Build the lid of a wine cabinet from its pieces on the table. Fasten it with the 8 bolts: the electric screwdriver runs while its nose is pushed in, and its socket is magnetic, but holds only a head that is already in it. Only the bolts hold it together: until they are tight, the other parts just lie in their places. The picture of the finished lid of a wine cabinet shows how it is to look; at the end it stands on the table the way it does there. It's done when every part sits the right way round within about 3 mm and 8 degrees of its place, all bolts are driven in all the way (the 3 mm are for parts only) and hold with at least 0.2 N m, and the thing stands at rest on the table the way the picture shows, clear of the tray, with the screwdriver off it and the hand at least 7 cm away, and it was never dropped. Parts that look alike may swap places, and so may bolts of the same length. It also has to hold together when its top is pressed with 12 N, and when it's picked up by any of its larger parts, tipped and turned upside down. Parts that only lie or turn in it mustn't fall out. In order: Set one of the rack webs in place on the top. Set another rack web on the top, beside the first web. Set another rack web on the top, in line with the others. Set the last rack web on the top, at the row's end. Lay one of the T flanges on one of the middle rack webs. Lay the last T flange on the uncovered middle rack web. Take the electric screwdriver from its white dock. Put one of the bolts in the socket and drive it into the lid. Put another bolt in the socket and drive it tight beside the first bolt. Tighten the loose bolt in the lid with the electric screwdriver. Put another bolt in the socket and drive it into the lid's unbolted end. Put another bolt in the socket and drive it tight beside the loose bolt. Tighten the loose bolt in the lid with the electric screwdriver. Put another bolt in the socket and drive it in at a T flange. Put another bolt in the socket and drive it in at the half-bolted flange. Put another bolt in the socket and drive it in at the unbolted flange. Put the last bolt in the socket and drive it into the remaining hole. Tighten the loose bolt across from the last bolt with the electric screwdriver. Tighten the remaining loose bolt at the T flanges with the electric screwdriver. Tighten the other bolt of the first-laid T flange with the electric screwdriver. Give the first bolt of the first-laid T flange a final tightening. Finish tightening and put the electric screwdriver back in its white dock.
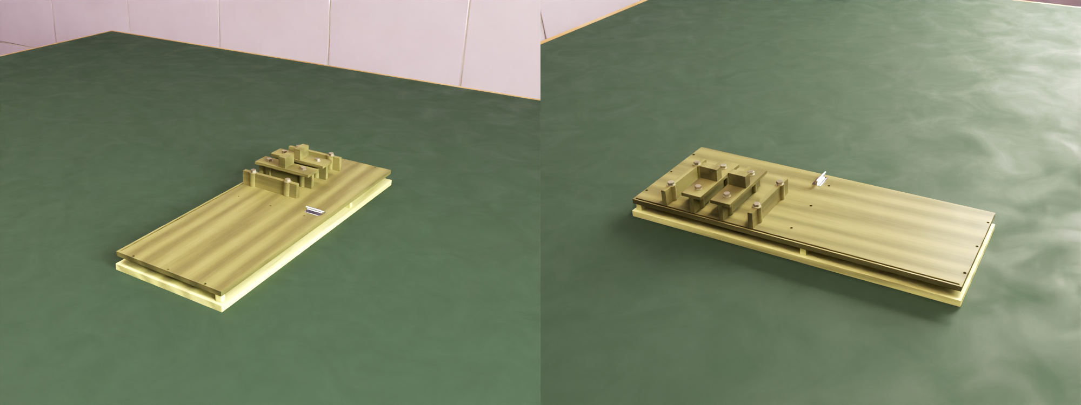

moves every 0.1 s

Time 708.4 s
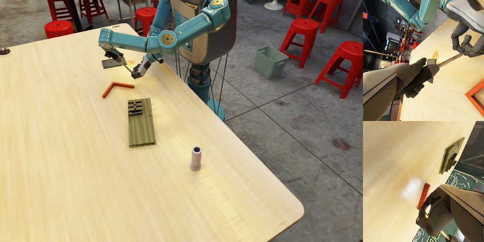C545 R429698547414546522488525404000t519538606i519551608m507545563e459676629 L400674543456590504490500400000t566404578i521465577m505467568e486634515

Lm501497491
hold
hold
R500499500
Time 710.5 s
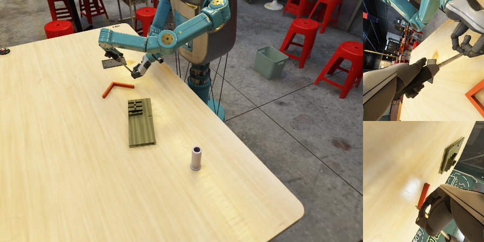C545 R429697547414546522488525404000t519538606i519551608m507545563e459676629 L400674543456590504490500400000t566404578i521466577m505468568e485634515

R499499500
Rt499502499
Ri501495496
R500500500
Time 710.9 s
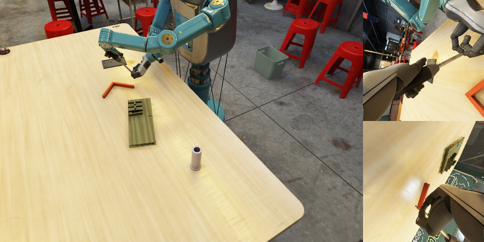C545 R429697547414546522488525404000t519538607i519551608m507545563e459676629 L400674543456590504490500400000t566404578i521466577m505468568e485634515

hold
hold
R500499500
hold
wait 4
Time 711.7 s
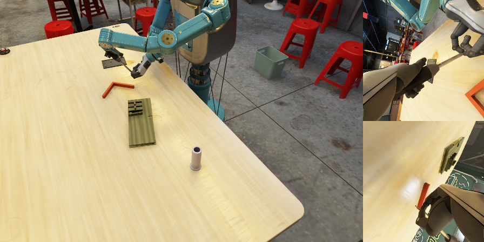C545 R429697547414546522488525404000t519538607i519551608m507545563e459676629 L400674543456590504490500400000t566404578i521466577m505468568e485634515

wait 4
L501499499499499500500
Rt498503499 L501499499499497500500
L502498498499496500500
L503497498499497501500
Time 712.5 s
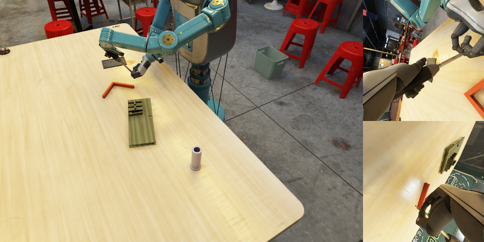C545 R429697547414546522488525404000t518538607i519551607m507545563e459676629 L400673542456590502494499400000t566404578i521466577m505468568e486635514

L504496498498497503500
R500500500t499503498i501496497 L505495498498496503500
Rt500505497i500497499 L505495498499496504500e512504486
Rt500504498m500500501 L505495499499496504500
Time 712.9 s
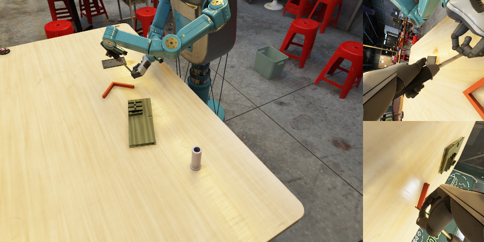C545 R429697547414546522488525404000t518539606i520549606m507545563e459676629 L402672541451587497499496400000t566404578i521466577m505468568e491637509

L506495498499496504500
R500499500t501504498 L506496499499496503500
Ri501497498 L506496499499496503500
Rm500500499 L506496499498496503500
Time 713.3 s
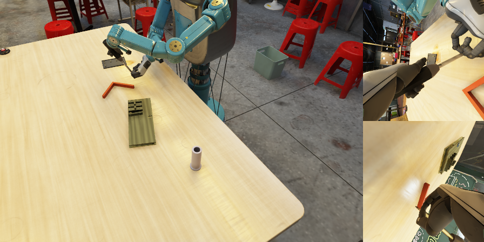C545 R429697547414546522488525404000t518539606i520549607m507545564e459676629 L404670540446584492505494400000t566404578i521466577m505468568e495639505

L504496498497493502500
Rt500504498 L502498498496490500500
L502499497495487498500
L502498496494485497500
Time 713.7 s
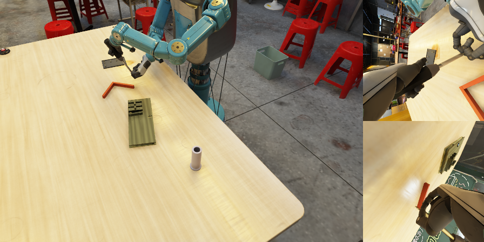C545 R429697547414546522488525404000t519539606i520549607m507545563e459676629 L405669539447583480518487402000t566404578i521466577m505468568e497639503

L503498495493485497500
L503498496493485497500
Ri500498499m500500501 L503499496493484497500
L503499496493484498500
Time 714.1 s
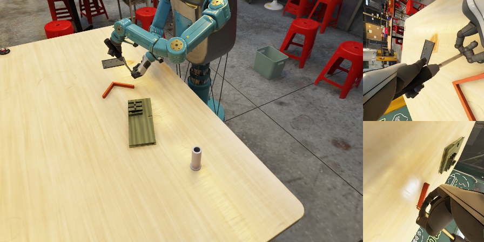C545 R429697547414546522488525404000t519539606i520549607m507545563e459676629 L406669536457581461538477410000t566404578i521466577m505468568e496636503

R499499500m500500502 L504498495494484498500
Ri500497498 L504498495494485497500
R500500500m499500500 L504498496493485497500
Rt500504498m500500499 L504498498493485497500
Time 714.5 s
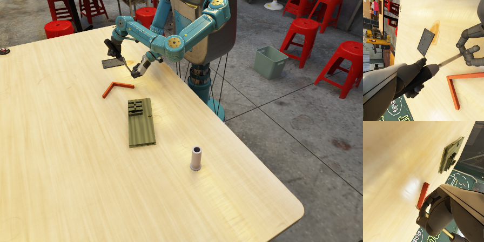C545 R429697547414546522488525404000t518539606i520549607m507545565e459676629 L408669533470577445556467424000t566404578i521466577m505468568e494635504

R500500500 L504497498493484497500
Rm500500499 L504497498494484497500
Ri501497499 L504497498494485497500
R499499500 L505497498494485497500
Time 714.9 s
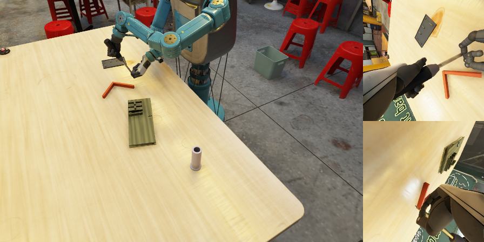C545 R429697547414546522488525404000t518539606i520549607m506545563e459676629 L410668531486572432570458442000t566404578i521466577m505468568e489633509

Ri501497498 L504497499496490498500
Rt500505498i500496498 L502498501498495499500
L501499501500499499500
Ri500497498
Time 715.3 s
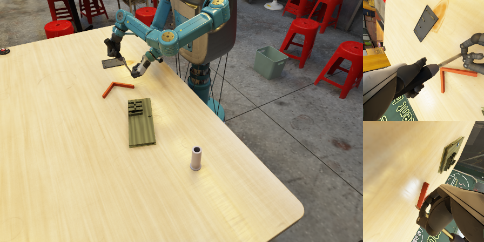C545 R429697547414546522488525404000t518539606i520549607m506545563e458676629 L412667531494569428574455451000t566404578i521466577m505468568e487632511

R500499500t500504498 L500500500
Rm500500501
Rm500500502
Rt500503498i500498498 L501499501
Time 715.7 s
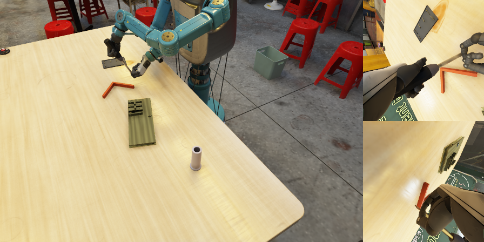C545 R429697547414546522488525404000t518539606i520549607m506545564e459676629 L411667531494569428574455450000t566404578i521466577m505468568e487632511

Rt500500499i500503499m500501503
Rt500496500i499509500m500499507
Rt500494501i499510501m500499505
Rt499494501m500500503
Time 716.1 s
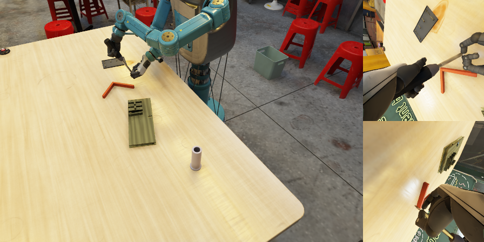C545 R428696547414546522488525404001t519535606i519558607m506544570e459676629 L412667531494569428574455450000t566404578i521466577m505468568e487632511

Rt498495501m500500502
R500500500t499498500m500500502
Rt500501500m500500502
Rt500501500m500500502
hold
L500498500
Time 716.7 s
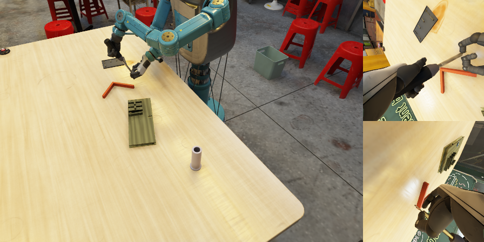C545 R428696547414546522488525404004t517533607i518560608m506544573e458676628 L412667531494569428574455450000t566404578i521466577m505468568e487632511

R502499499m500500501e496497499 L499497500
R504498499 L498495500501500500500
R505498499e494496497 L498493500
R507497499 L497492499
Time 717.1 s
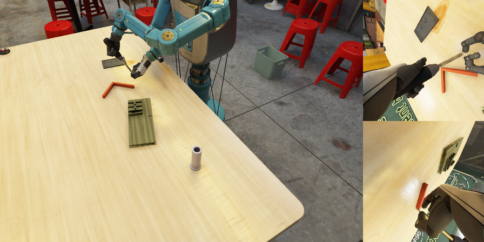C545 R430696547414546522488525404004t517533607i518560608m506544574e457675628 L411666531494569428574455450000t566404578i521466577m505468568e487631511

R508496498e495496495 L496490499
R508496498 L496490499
R507497498e495495495 L497492499
R505498499 L498494500
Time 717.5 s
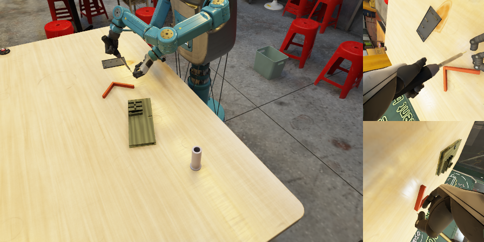C545 R433695546414546522488525404004t517533607i518560608m506544574e456673626 L410662530494569428574455450000t566404578i521466577m505468568e486629512

hold
hold
hold
hold
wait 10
